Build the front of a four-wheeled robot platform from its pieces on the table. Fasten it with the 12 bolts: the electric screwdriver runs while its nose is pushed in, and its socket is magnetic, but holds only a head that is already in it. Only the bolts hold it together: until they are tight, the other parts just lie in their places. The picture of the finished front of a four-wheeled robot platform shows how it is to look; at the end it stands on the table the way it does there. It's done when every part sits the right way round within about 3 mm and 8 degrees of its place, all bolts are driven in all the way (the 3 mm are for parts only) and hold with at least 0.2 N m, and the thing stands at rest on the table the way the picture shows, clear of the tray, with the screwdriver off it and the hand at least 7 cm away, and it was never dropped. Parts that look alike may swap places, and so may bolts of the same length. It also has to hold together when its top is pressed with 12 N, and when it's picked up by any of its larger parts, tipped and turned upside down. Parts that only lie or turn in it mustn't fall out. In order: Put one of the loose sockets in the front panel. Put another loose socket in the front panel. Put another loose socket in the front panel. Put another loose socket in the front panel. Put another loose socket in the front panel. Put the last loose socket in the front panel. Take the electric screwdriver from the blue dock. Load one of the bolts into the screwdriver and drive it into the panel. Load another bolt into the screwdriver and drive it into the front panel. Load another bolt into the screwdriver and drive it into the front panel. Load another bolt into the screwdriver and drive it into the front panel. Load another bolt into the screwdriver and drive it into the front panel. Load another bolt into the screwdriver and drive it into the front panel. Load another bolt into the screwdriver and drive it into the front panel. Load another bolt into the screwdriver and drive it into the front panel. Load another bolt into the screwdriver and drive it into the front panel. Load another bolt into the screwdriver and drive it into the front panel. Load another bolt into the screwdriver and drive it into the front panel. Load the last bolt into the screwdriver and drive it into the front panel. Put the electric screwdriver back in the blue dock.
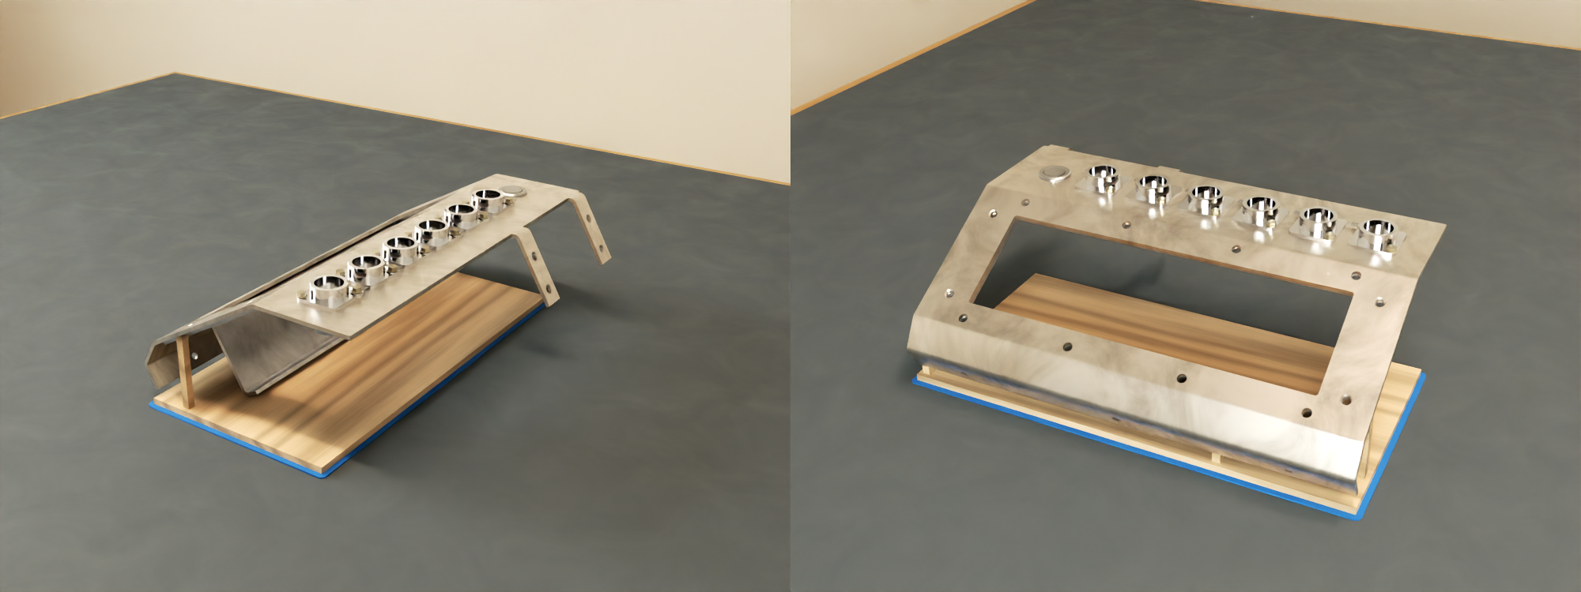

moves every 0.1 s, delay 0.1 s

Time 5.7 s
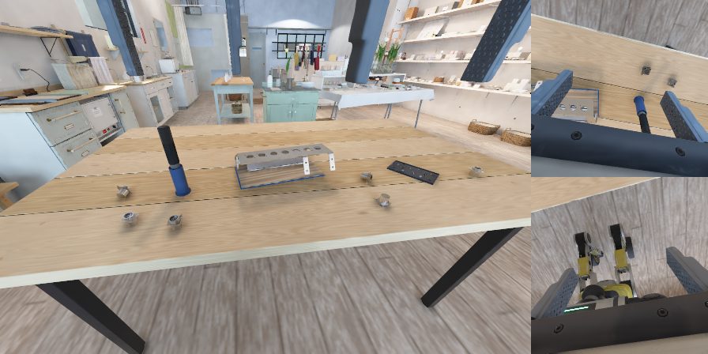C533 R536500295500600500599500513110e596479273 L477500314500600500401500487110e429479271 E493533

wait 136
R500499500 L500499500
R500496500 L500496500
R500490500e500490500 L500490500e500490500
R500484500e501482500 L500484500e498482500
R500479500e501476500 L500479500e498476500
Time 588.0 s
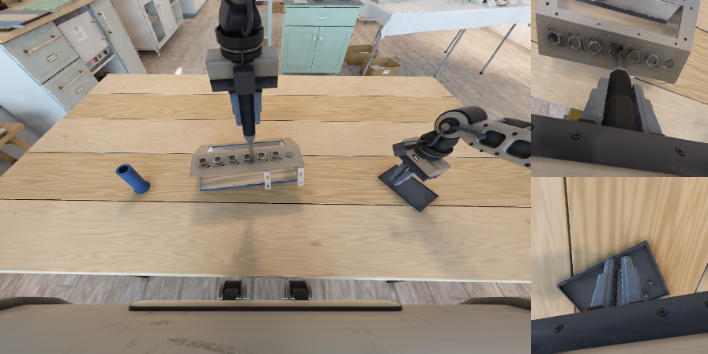C555 R601612328495600499469499595008e625537263 L492559330500600500599500513028e427497301 E500555

hold
R500501500499501502500
R501502500499501505500
R501503501498501508500
R501503500497502510500
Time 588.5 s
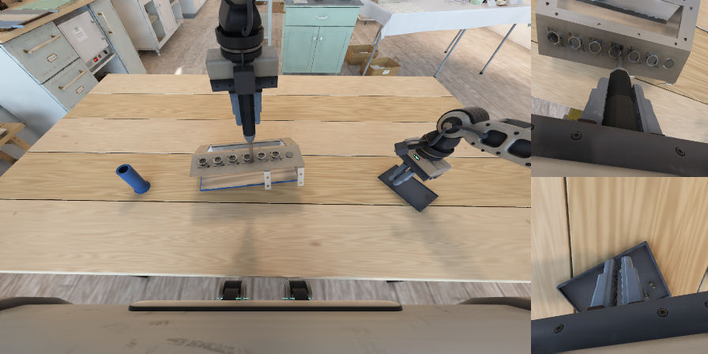C555 R602613328490599498470499595008e625538263 L492559330500600500599500513028e427497301 E500555

R500503500496503513500
R500503500496503514500
R500503500497502514500
R500503500497502512500
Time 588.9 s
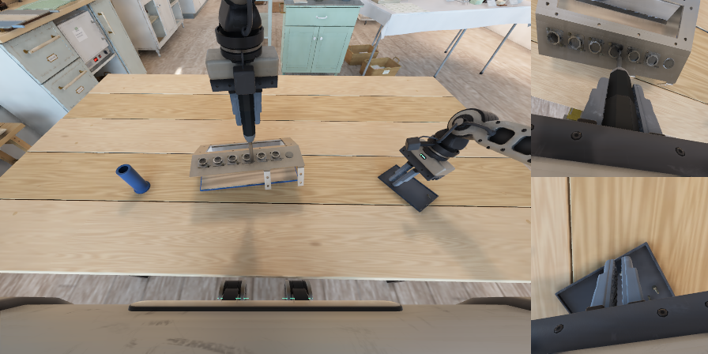C555 R602614328469595493474499597008e624540264 L492559330500600500599500513028e427497301 E500555

R501503500497502509500
R500502500498501507500
R500502500499501504500
R501503500
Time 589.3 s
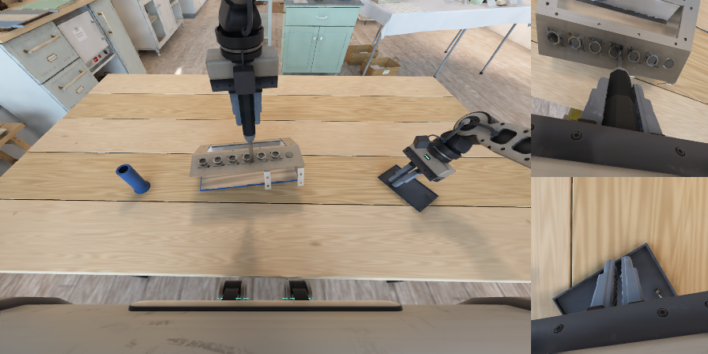C555 R602615328459591491476499597008e623542265 L492559330500600500599500513028e427497301 E500555

R501504500
R500504501
R500503501
R500503500
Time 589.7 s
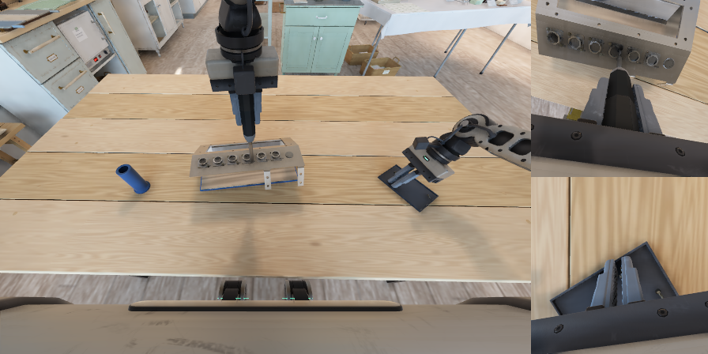C555 R602617328459591490477500597008e623542266 L492559330500600500599500513028e427497301 E500555

hold
R500502500
R500502500500500500492
hold
hold
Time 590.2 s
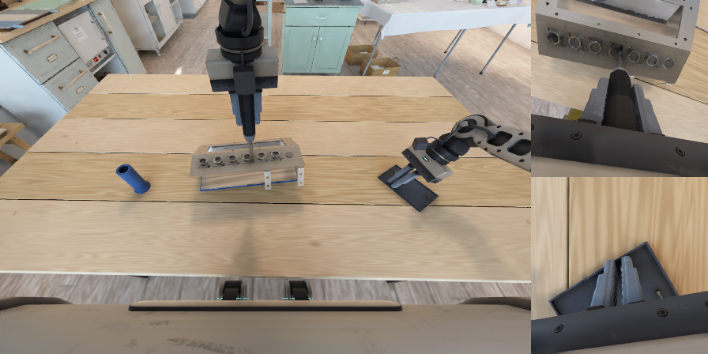C555 R602617328459591490477500597001e623543266 L492559330500600500599500513028e427497301 E500555

hold
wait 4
R500500500
R500495500
R499490499
